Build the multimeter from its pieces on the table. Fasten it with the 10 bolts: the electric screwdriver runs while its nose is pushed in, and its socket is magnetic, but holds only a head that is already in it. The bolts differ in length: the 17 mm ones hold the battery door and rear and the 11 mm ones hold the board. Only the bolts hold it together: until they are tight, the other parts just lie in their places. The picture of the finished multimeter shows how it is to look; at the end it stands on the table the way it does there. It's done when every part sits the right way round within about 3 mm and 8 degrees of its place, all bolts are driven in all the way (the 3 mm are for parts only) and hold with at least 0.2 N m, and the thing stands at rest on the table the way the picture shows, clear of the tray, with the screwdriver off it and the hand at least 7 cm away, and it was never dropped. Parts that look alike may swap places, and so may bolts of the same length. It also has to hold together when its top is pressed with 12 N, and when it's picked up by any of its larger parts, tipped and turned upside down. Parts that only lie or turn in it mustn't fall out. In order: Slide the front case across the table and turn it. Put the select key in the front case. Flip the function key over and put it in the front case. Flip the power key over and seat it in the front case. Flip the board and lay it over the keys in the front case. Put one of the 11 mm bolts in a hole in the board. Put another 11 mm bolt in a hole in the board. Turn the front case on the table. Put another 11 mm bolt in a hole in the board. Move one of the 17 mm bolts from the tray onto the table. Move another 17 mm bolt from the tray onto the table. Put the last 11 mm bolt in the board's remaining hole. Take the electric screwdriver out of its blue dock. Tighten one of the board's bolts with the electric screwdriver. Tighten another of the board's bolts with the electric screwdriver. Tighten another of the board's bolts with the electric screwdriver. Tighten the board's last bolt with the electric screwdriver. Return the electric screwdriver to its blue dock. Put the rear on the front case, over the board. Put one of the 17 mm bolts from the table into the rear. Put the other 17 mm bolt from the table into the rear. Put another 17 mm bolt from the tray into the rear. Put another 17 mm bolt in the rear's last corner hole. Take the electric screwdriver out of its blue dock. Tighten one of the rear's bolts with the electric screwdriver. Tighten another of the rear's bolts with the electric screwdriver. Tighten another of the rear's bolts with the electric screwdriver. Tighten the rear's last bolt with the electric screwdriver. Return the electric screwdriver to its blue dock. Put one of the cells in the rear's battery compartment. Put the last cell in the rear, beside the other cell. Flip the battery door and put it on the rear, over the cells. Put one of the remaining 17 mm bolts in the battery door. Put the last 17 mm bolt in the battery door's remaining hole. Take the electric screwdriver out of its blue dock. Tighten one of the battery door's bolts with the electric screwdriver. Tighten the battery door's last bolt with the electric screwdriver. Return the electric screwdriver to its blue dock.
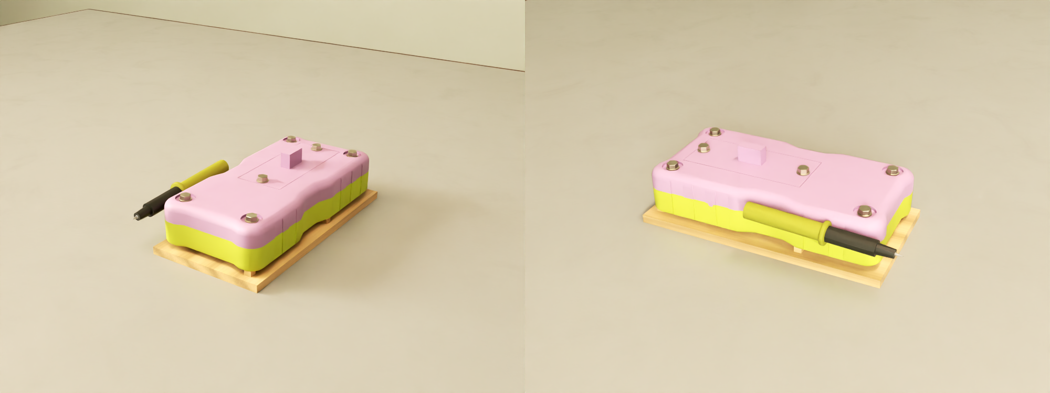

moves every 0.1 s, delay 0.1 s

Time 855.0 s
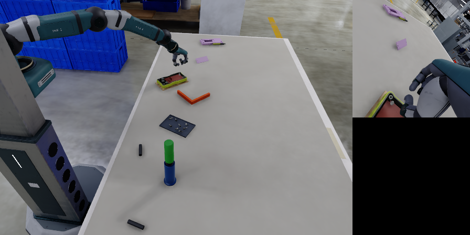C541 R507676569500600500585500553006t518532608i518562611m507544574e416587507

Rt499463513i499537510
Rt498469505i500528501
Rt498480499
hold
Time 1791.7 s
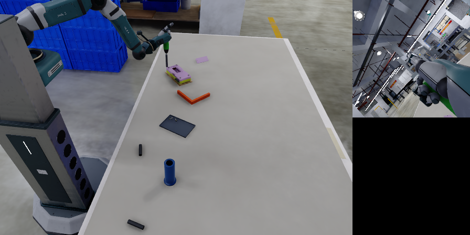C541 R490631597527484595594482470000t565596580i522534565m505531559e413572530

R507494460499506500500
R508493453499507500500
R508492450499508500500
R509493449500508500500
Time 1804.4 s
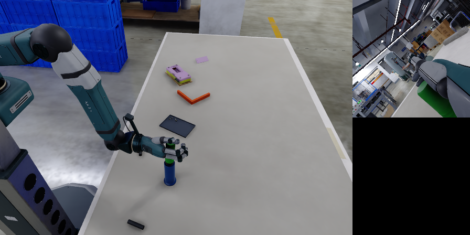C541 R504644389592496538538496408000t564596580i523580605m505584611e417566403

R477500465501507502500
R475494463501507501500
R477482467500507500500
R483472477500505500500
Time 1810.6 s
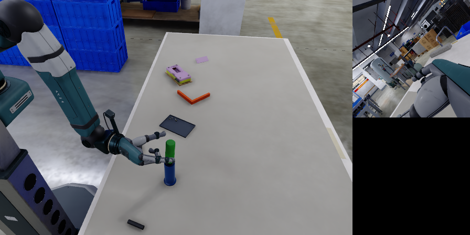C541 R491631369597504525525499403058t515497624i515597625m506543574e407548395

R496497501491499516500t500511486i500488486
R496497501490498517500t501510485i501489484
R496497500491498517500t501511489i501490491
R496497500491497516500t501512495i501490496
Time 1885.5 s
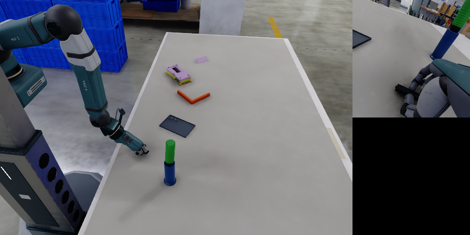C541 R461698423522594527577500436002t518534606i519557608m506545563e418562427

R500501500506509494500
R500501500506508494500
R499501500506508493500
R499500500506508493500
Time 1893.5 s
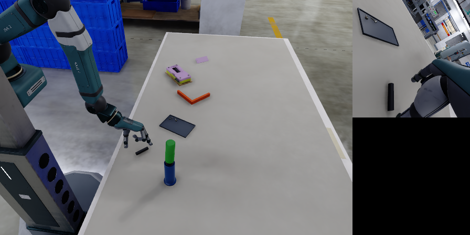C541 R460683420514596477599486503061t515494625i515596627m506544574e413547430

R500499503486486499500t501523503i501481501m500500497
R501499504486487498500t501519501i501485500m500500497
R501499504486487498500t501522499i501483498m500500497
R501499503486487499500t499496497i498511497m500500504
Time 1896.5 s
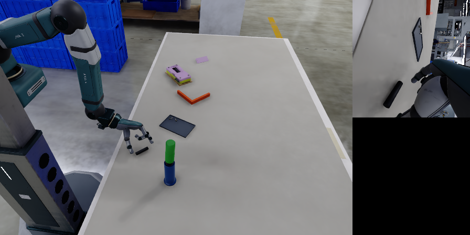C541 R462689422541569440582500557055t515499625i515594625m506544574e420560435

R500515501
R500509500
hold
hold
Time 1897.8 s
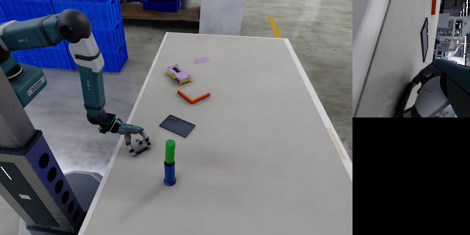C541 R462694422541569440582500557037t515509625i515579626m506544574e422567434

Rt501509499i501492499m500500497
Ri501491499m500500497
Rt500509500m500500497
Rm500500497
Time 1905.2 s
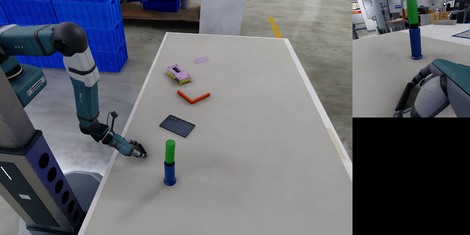C541 R462694421564568536549500413037t515509624i515578625m506545563e421572424

Rt500492500i500512500m500499505
Rt499492500i499512500m500498507
Rt499494500i499510500m500498508
Rt499496500i499506499m500500506
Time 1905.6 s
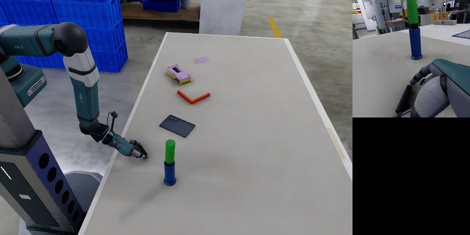C541 R462694421563569536549500413050t516502624i515590625m506544567e421572424

Rt499500500i500503500m500501504
R500498500499499501500t499503500i500499500
R500490499497498502500t499502500m500500501
R501482498495497504500t500500501i500499500
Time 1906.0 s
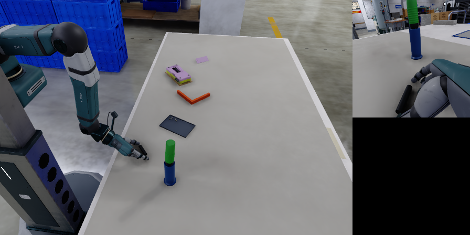C541 R462694421563569536549500413054t515500624i515595625m506544574e421572424

R501483498493494507500t500498500i500501500
R500487498490491510500
R500490498489490511500
R500490497489489511500
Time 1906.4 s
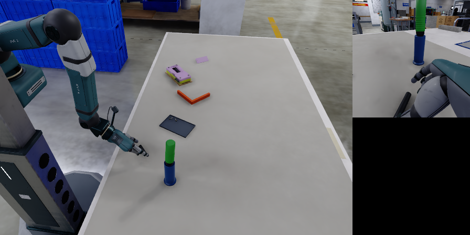C541 R462689420555576534555497416054t515500625i515594625m506544574e418562424

R500491498489489511500
R501491498490488511500
R501491498490488511500
R501491498490488511500
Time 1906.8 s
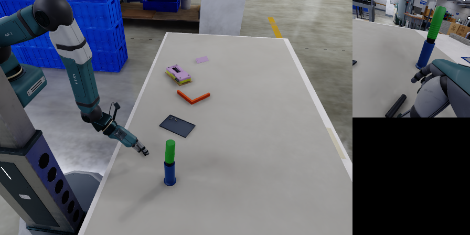C541 R461685419535590527569494428055t515499624i515594625m506544574e414553425

R500491498491487511500
R500492498491488510500
R500493498493489508500
R500495498495491507500
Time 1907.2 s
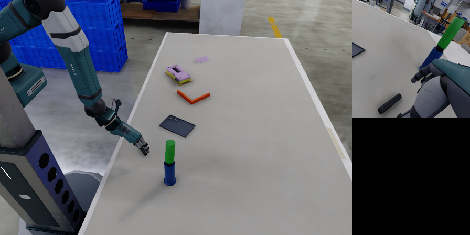C541 R460682418519596520580497441055t515499624i515594625m506544574e411546426

R501497499497495504500
hold
hold
hold
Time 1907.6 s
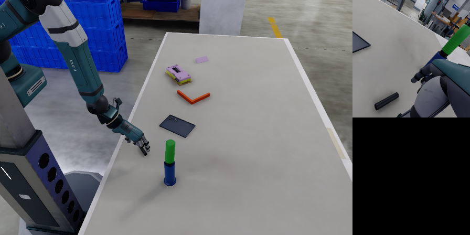C541 R460680417509598515586500449055t515499624i515594625m506544574e409543426

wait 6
Rt500498500i500502500
Rt500495500i500506500
Rt500491499i500509499
Rt501491499i501508499
hold
hold
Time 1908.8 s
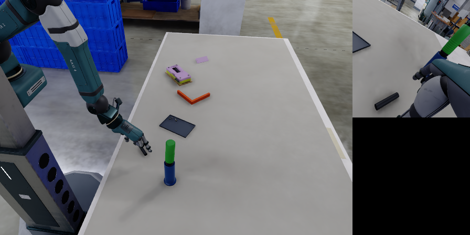C541 R460680417509598515586500449070t515489623i515604624m506544574e409543426

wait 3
R500500500499498500500t499514501i499490501
R500500501496494500500t499516500i499487501
R501501502492490500500t500514497i500488499
R502501503490487500500t500510492i500490490
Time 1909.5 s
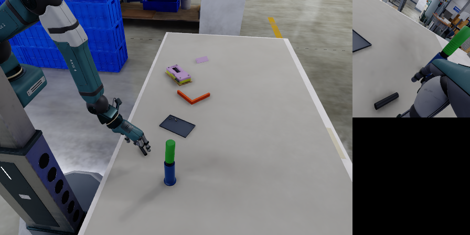C541 R460680417509599514587499451060t515496624i515597626m506544574e409544426

R503501504488485500500t501512484i501488482
R503501504488484500500t501511486i501490485
R502502504488485500500t501511491i501490492
R502502504488485500500t501510496i501489498
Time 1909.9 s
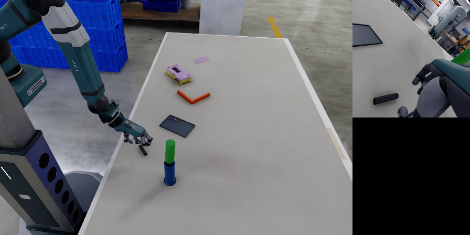C541 R461681417507600499596493472031t516515610i516578609m506544574e410544428

R502501504487485499500t500505499i500495500
R502501503487485499500i501496500
R502502503487486500500i500498500
R502502504487486500500
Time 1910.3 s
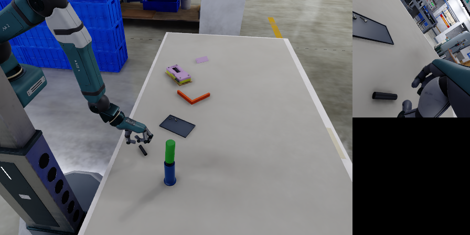C541 R462681418509598484599489492019t517523606i517570608m506544574e412546429

R502502504487486499500t500501500
R501502504487486499500t501504499i501496499m500500499
R501502504486486500500t501508498i502492497m500500497
R501502504486486500500t501509497i502491496m500500497
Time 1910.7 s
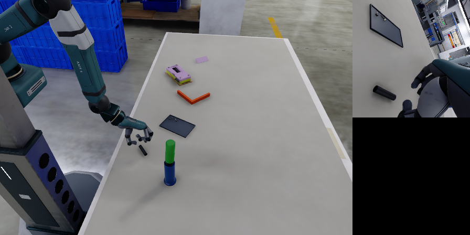C541 R463682419516593467598490517016t517524606i517567607m506543574e413548431

R501502503486486499500t500499501i499503501m500500502
R501503503486487499500i498507503m500500502
R501502503487488499500m500500502
R501502503489489499500m500500501
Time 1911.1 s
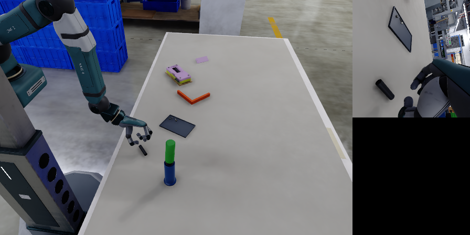C541 R464683420524585452592495538011t517528606i518565607m506543573e415550433

R500502502491492499500
hold
R500500500499499500500
hold
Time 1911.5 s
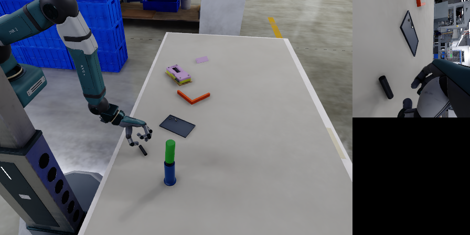C541 R464683420531578445587500549014t517526607i517568608m506543574e416552434

hold
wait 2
R501507501
R501516501
R501524501
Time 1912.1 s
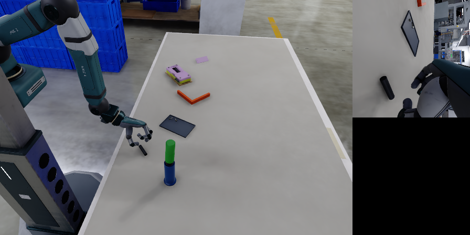C541 R465685420531578445587500549014t517526607i517568608m506543574e416553434

R501527500
R501524500
R500518501
R500510501
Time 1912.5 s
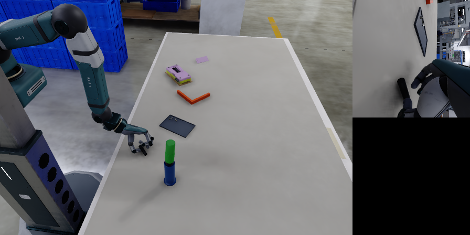C541 R465694420531578445587500549014t517526607i517568608m506543574e420563433

hold
hold
Rt500504500i500496500
Rt501505500i501495500
Ri501495500
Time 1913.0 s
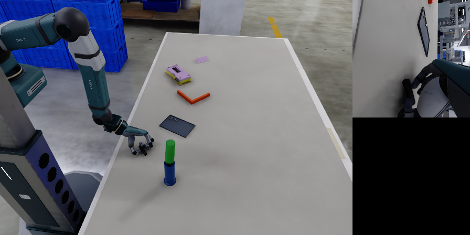C541 R465697420531578445587500549014t517526607i517568608m506543574e421565433

Rt500503500i501495500
Ri501495500
Ri500495500
Rt500502500i500495500
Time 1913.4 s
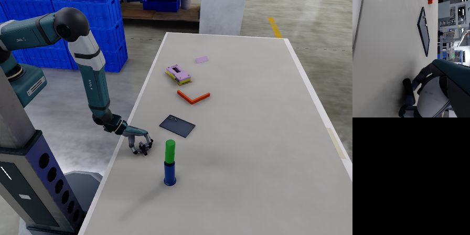C541 R465697420531578446587500549006t518532607i518561608m506543574e421565433

Rt500503500i500497500
Rt500500499i500499499
Rt501502498i501497497m500500498
Rt501504497i501494496m500500497
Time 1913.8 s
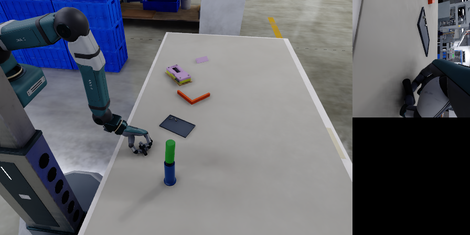C541 R465697420531578446587500549003t517533607i518558609m506543574e421565433

Ri501495497m500500497
Rt500505498i501494498m500500497
Rm500500497
Ri501494497m500500497
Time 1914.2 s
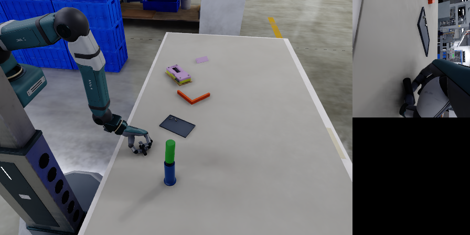C541 R465697420531578446587500549002t518533606i518557608m506543571e421565433

Rm500500497
Rm500500497
Rm500500497
Rm500500497
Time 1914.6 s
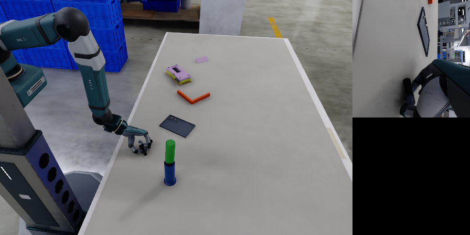C541 R465697420531578446587500549002t518533607i518557608m506544567e421565433

R500500500503502502500
R500500500507505503500m500501498
R500500499509507504500
R500500499509508504500t500505497m500501499
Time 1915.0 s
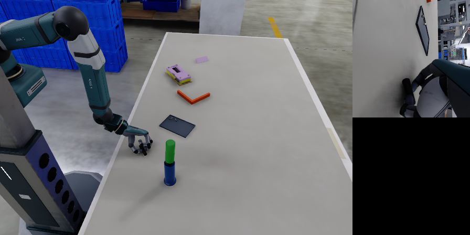C541 R465697420527581448589500546002t518533607i518557608m506544564e421564433

R500500499509508504500
R500500499509508504500
R501500499509509504500
R501500499509509503500
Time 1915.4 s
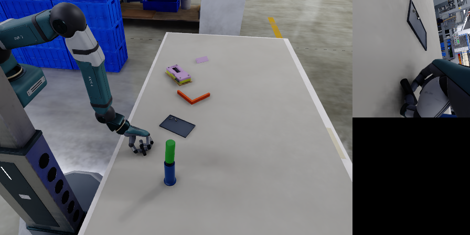C541 R464697421517588456593500535002t518534606i518557608m506545563e420561432

R500500499508509503500
R500500499508509502500
R500500500508510502500
R500500500508510502500
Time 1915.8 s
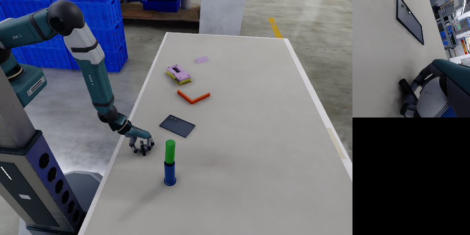C541 R464698420508594466597500523002t518534606i518557608m506545563e419560431

R500500500508510501500
R500500500508510501500
R500500500508510501500
R499500499508510501500
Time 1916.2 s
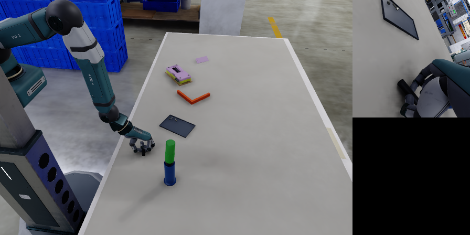C541 R464698421502597477600500509002t517534606i518557608m506545563e418559430

R499500499507510500500i501493497
R499500499507510500500
R500501500508511499500
R500500500508511499500
